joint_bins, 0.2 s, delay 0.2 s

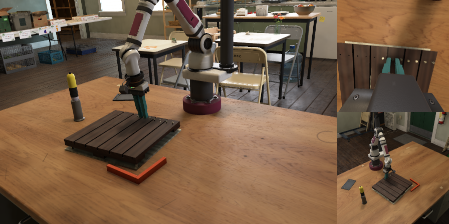R joints 11 31 118 -17 46 153, 301 -76 64, -17 -3 -98, -14 99 0, 12. Camera 1049 673 506, -71 -59 -38, -62 78 -7

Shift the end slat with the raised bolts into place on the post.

128 129 127 128 127 128 38
